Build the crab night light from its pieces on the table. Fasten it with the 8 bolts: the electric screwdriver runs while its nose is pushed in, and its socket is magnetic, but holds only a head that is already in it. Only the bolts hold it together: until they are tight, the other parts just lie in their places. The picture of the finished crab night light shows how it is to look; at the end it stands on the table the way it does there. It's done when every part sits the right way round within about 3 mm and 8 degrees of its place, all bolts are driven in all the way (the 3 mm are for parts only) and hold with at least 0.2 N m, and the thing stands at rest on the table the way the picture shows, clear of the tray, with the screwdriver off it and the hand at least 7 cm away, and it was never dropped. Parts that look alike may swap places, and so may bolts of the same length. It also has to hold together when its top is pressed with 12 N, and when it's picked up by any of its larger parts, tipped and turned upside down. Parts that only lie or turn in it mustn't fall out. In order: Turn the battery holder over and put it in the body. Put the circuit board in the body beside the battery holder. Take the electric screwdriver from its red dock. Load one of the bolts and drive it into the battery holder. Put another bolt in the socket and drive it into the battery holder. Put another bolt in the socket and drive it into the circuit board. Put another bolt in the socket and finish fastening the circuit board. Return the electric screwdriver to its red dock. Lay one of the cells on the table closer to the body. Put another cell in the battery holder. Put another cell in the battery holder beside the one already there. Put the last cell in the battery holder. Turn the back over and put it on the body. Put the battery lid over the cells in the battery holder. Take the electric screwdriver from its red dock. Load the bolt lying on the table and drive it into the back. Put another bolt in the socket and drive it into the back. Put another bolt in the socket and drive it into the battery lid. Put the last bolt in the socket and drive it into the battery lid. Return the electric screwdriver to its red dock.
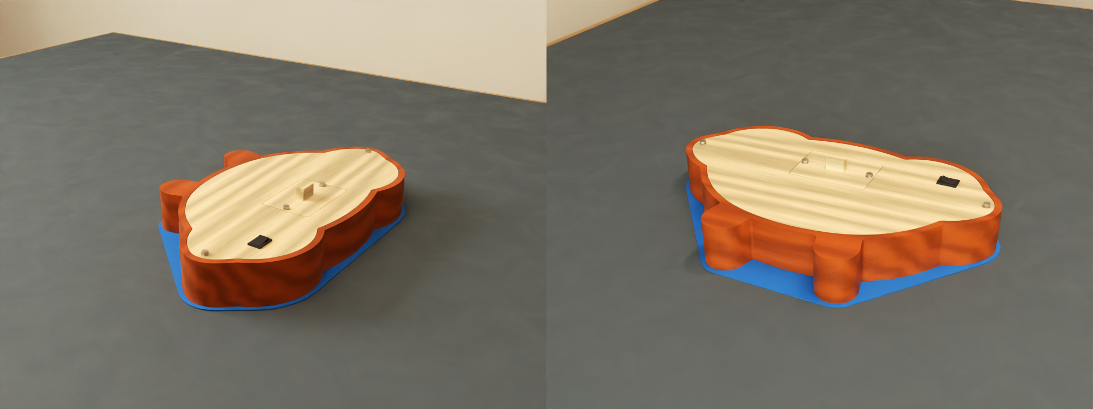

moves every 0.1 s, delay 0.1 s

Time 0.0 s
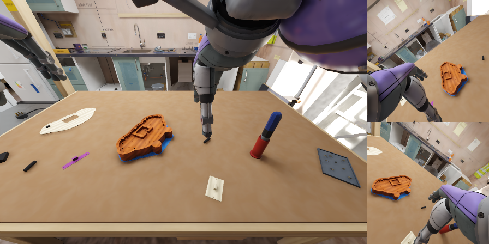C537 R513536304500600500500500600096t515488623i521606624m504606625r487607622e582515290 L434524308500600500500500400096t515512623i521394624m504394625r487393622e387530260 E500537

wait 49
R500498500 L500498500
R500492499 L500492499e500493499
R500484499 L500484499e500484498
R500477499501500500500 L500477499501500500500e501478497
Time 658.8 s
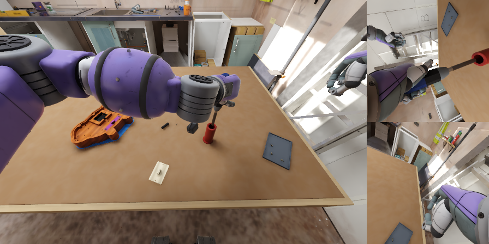C550 R606556326500600500550500587003t518534606i518560608m507544574r490540566e626530239 L528562341490540591400496491000t565404578i521465580m504468572r489474552e435528301 E500550

L501521500
L501522500
L501522500e502512499
L500522500
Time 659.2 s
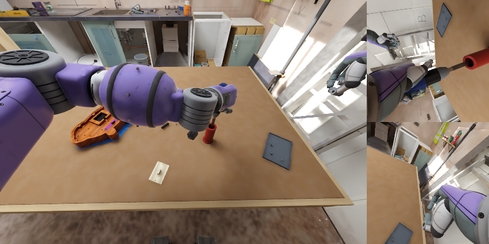C550 R606556326500600500550500587003t518534606i518560608m507544574r490540566e626530239 L528571341490540591401494491000t565404578i521465580m504468571r489474552e436534301 E500550

L500522500
L500523499
L499520500
L499515499
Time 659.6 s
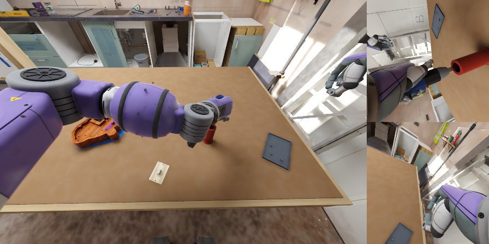C550 R606556326500600500550500587003t518534606i518560608m507544574r490540566e626530239 L529580341490540591401494491000t565404578i521465580m505468571r489474552e437542301 E500550

L499512499e501505500
L500508500
L500507500
L500503500
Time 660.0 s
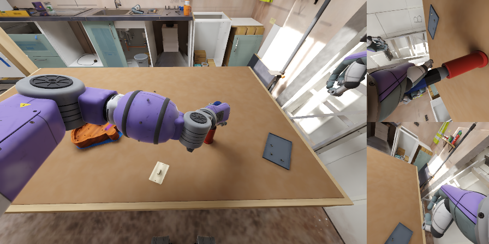C550 R606556326500600500550500587003t518534606i518560608m507544574r490540566e626530239 L528587341490540591401494491000t565404578i521465579m505468571r489474552e437544300 E500550

hold
hold
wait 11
Li500500494m501499494r499497496
Li500497498m501497501r500497503
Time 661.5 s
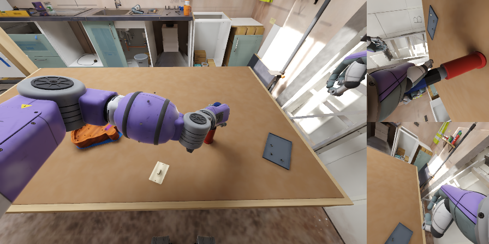C550 R606556326500600500550500587003t518534606i518560608m507544574r490540566e626530239 L528588341490541591401494491000t565404578i521465579m505468571r489474552e437545300 E500550

Li501483514m500483522r500490527
Li502466522m500460536r499470546
Li502463520m500457531r498450547
R501500500 Li502471512m500465516r497451529
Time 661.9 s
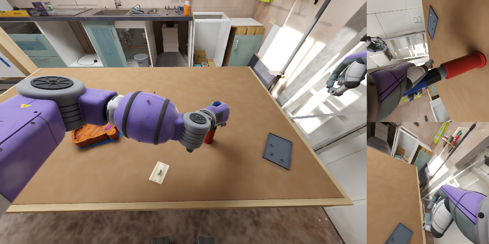C550 R606556326500600500550500587003t518534606i518560608m507544574r490540566e626530239 L528588341490541591401494492000t565405579i522443597m505444601r489458588e437545300 E500550

Lt499500501i500487505m499481506r498473510
Li500492501
hold
Lt499499500i500497500
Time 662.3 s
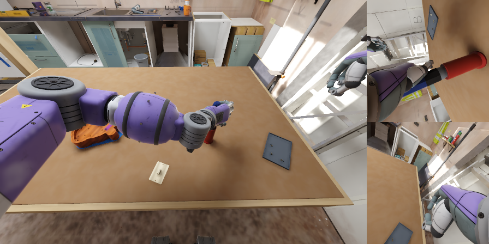C550 R606556326500600500550500587003t518534606i518560608m507544574r490540566e626530239 L528588341490541591401494491000t565405580i523422605m504417611r486421606e437545300 E500550

hold
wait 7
Lt500501500
L501499497
L502497492t500501499
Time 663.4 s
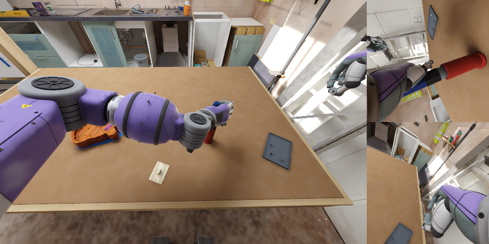C550 R606556326500600500550500587003t518534606i518560608m507544574r490540566e626530239 L528588341490541591401494491000t564404580i523419605m504416611r486421606e437545300 E500550

L504495487
L504493483
L504490479t501500500
L503489476e507496502
